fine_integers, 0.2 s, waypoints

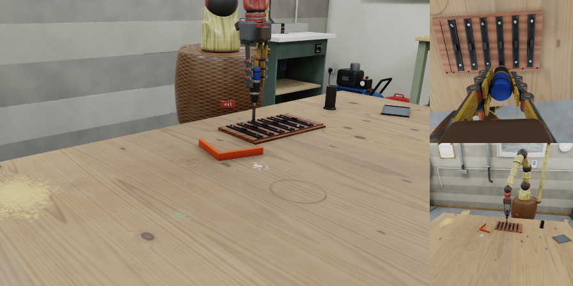R 483 26 153, 3 3 -100, 44 -90 -1, 31. Base. Camera 1772 -334 389, -93 17 -32, 17 98 2
48286,2594,15255,-30383,-7102,-525,3096,0,0,0

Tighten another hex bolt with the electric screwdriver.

48233,2548,14973,-30385,-7118,-579,0,0,0,0
